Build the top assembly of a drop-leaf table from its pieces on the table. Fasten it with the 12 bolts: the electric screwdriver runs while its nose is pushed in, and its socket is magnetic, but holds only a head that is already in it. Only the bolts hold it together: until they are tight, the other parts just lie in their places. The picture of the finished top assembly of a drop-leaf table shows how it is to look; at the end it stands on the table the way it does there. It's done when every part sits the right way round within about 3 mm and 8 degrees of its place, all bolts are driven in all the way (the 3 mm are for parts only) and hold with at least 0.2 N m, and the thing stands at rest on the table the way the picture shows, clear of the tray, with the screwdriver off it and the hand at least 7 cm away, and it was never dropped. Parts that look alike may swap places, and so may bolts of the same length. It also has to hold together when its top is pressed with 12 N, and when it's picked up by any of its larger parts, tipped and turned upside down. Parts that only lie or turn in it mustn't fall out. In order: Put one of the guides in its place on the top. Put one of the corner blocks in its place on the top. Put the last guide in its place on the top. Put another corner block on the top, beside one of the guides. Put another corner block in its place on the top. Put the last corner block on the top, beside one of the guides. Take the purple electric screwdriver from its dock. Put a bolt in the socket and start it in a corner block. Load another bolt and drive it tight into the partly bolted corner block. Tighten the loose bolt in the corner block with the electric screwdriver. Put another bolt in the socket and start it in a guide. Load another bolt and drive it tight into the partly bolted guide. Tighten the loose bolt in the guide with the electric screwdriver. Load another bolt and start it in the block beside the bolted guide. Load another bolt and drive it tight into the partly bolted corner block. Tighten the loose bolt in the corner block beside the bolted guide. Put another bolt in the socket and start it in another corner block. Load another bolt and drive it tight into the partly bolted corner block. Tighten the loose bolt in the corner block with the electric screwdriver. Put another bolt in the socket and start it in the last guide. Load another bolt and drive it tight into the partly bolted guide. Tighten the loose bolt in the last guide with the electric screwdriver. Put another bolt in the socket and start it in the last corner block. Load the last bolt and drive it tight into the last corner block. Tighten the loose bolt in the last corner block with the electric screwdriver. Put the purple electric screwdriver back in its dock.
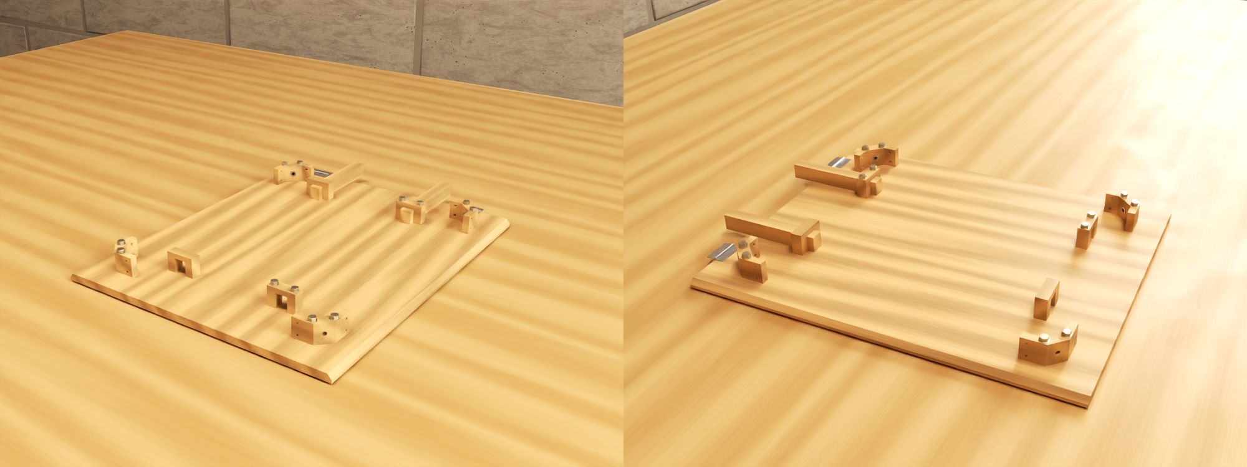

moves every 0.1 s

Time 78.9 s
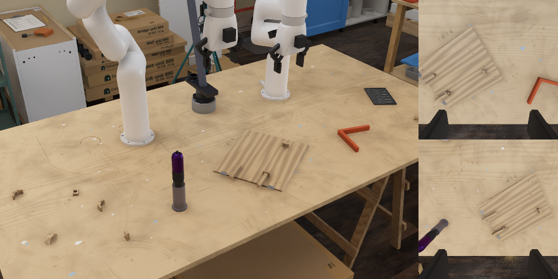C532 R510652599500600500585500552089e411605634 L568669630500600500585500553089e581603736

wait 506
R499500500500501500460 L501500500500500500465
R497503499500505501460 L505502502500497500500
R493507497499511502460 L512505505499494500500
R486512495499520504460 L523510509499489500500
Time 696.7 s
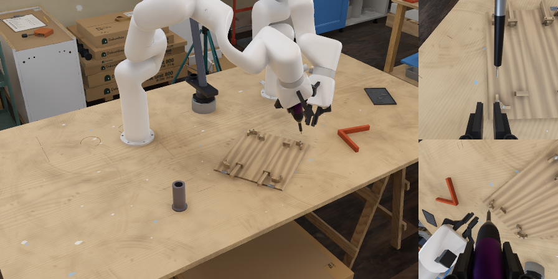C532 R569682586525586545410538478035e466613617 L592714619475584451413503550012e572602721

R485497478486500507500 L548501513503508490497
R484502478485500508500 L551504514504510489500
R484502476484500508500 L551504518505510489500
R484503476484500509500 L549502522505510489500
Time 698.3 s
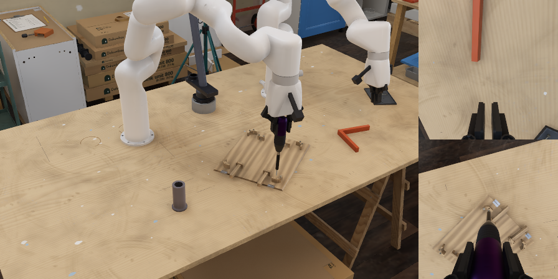C532 R555689567501600501405501469035e465611622 L664718668509598484467518593008e582602722

L532505545508511492500
L528508545508511492500
L524510546508510493500
L520512546508510493500
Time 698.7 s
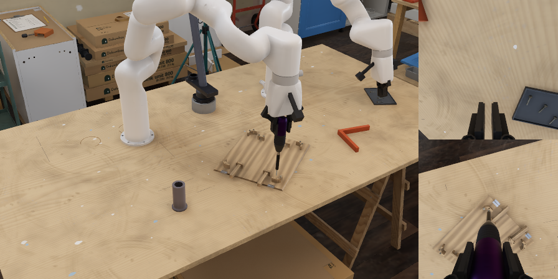C532 R555689567501600501405501469035e465611622 L675721687518598493484510598008e585603722

L519513548509510493500
L515514542508509494500
L512514536506507495500
L508515523504505497500
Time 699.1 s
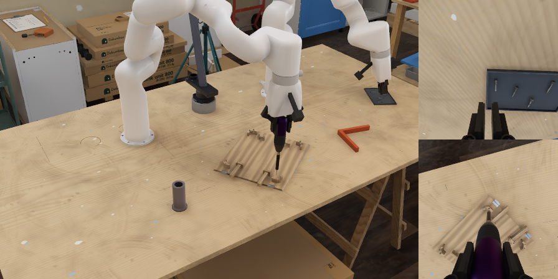C532 R555689567501600501405501469035e465611622 L681727703525597500496501600008e590603722

L505514512
L501511501
hold
hold
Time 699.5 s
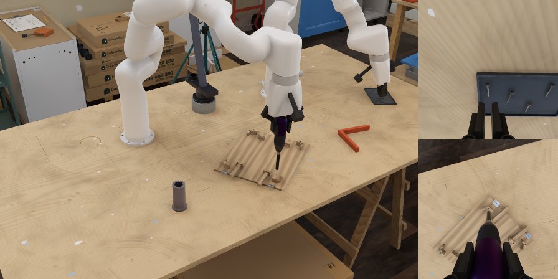C532 R555689567501600501405501469035e465611622 L682730705526597501497500600008e594605720

hold
L500500500
hold
hold
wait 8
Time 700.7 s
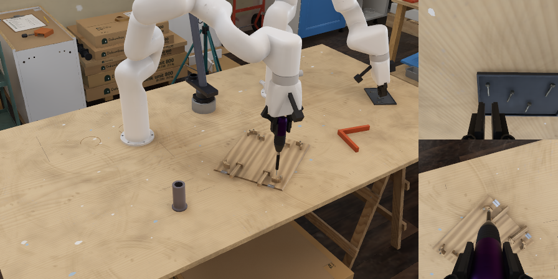C532 R555689567501600501405501469035e465611622 L682730705526597501497500600008e594605720

hold
hold
hold
hold
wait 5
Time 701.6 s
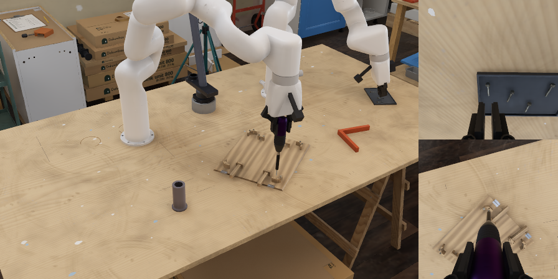C532 R555689567501600501405501469035e465611622 L682730705526597501497500600008e594605720

hold
hold
hold
hold
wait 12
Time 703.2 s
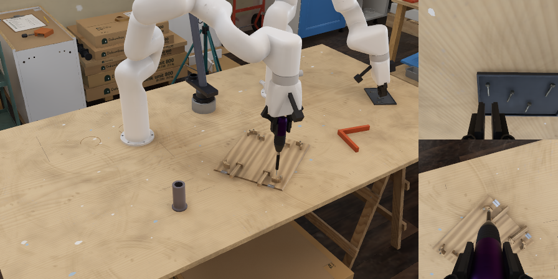C532 R555689567501600501405501469035e465611622 L682730705526597501497500600008e594605720

hold
hold
hold
hold
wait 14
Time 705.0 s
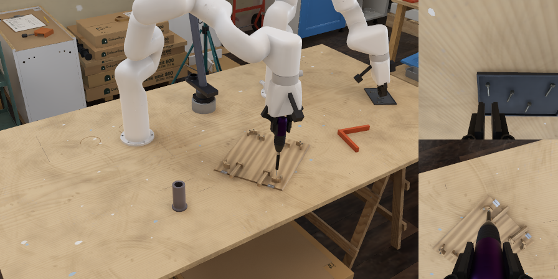C532 R555689567501600501405501469035e465611622 L682730705526597501497500600008e594605720

hold
hold
hold
hold
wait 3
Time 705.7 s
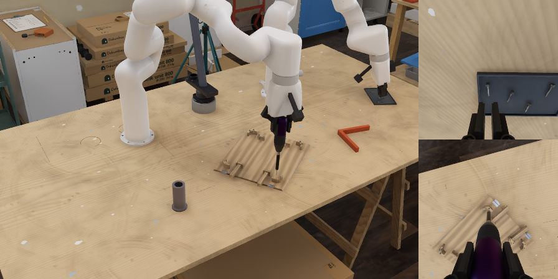C532 R555689567501600501405501469035e465611622 L682730705526597501497500600008e594605720

hold
hold
hold
hold
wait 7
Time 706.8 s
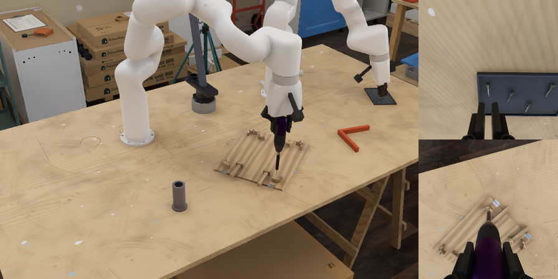C532 R555689567501600501405501469035e465611622 L682730705526597501497500600008e594605720

R500500499 L500501500
R500501499 L501506500500498500500
R500503499 L501511500500497500500
R499503500 L501513501500497500500
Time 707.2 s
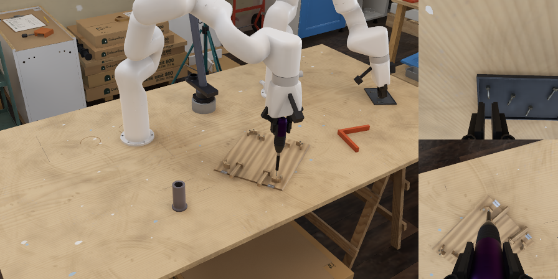C532 R555690567501600501405501469035e465611622 L682733705526597501495500600008e596605719

R499503500 L502511501
R500502500 L501509500500499500500
L501506499
R500501500 L501504500
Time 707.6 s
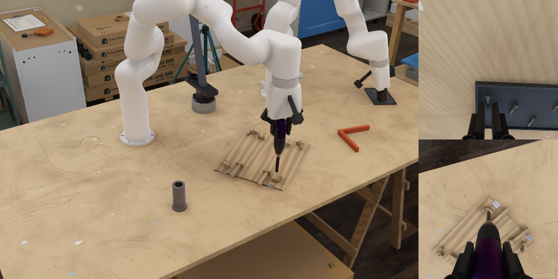C532 R555691567501600501405501469035e465611622 L683737705526597502493500600008e599607717

R500501500
R500501500 L500501500
R500501500 L500501500
R500500500 L500502500
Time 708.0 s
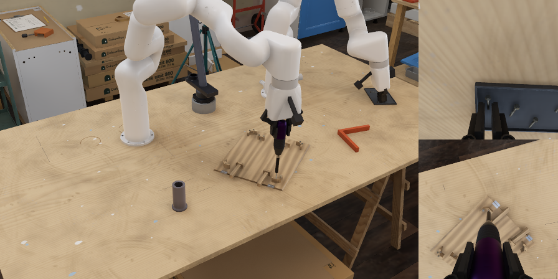C532 R555692567501600501405501469035e465611622 L683737705526597502493500600008e600607717

R500500500 L500502500
R500501500 L500502500
L500502499
R500501500 L500502499
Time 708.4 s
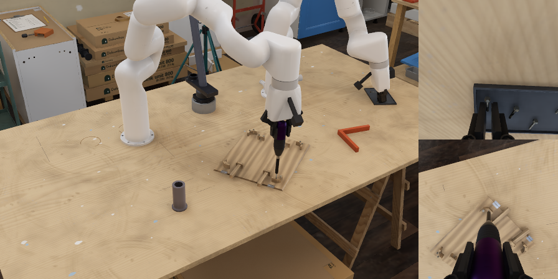C532 R555693567501600501405501469035e465611622 L683738705526597502493500600007e601607717

R500500500
L500501499
hold
hold
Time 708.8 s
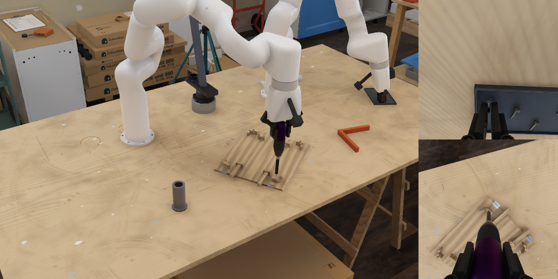C532 R555693567501600501405501469035e465611622 L683738705526597502493500600007e601607717

L501501500
hold
hold
hold
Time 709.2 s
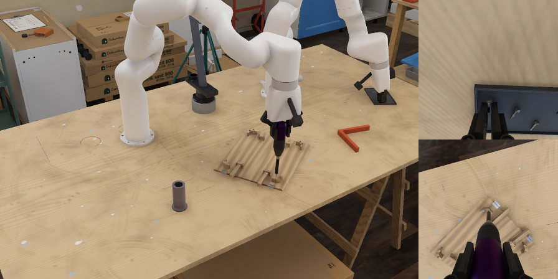C532 R555693567501600501405501469035e465611622 L683738705525597502493500600007e601607717

hold
hold
L500501500500499499500
hold
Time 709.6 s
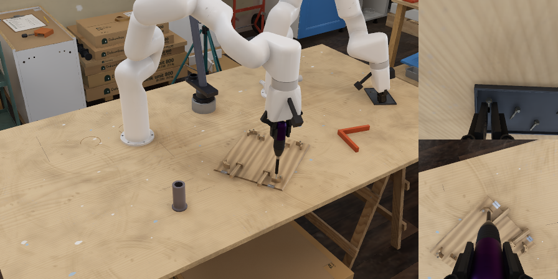C532 R555693567501600501405501469035e465611622 L683738705526597502492500600007e601607717

hold
L500501500500500500500
hold
hold
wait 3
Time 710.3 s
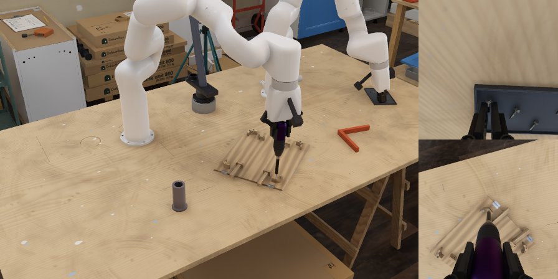C532 R555693567501600501405501469035e465611622 L683738705526597502492500600007e601607717

hold
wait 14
R500501500
R500502500
R500504500
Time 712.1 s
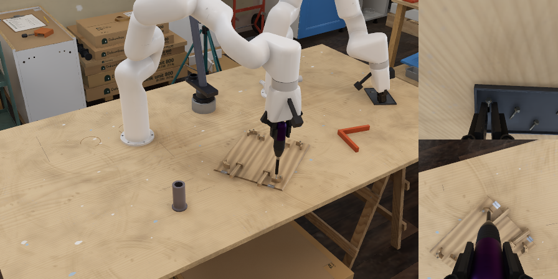C532 R555694567501600501405501469035e465611622 L683738705526597502492500600007e601607717

R501505500
R500504500
R500503501
R500501500
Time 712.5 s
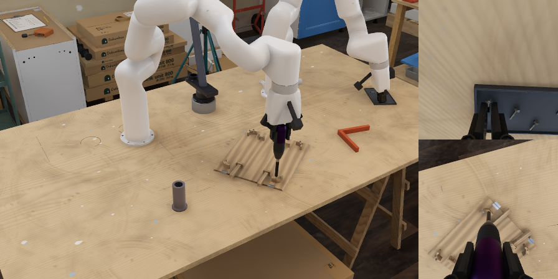C532 R555696567501600501405501469035e466612622 L683738705526597502492500600007e601607717

hold
R500501500
hold
R500501500
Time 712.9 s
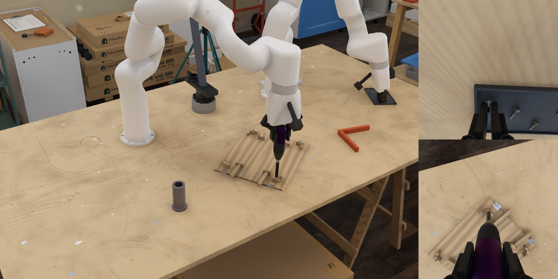C532 R555696567501600501405501469035e466612622 L683738705526597502492500600007e601607717

R500502501
R500504501
R499506501
R499507501
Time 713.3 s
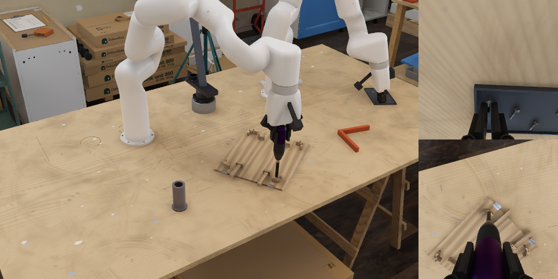C532 R555697567501600501405501469035e466612622 L683738705526597502492500600007e601607717

R498507501
R498507501
R498508501
hold
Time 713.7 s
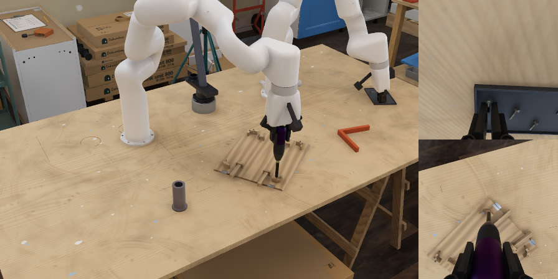C532 R555697567501600501405501469035e466611622 L683738705526597502492500600007e601607717

hold
R499507501
hold
hold
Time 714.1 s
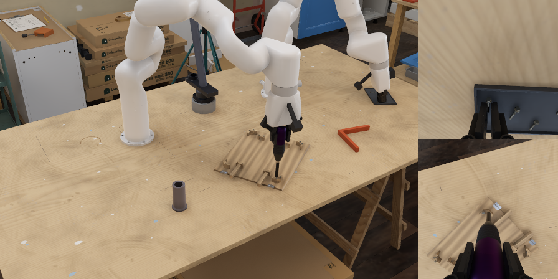C532 R555698567501600501405501469035e466612622 L683738705526597502492500600007e601607717

hold
hold
R498507501
hold
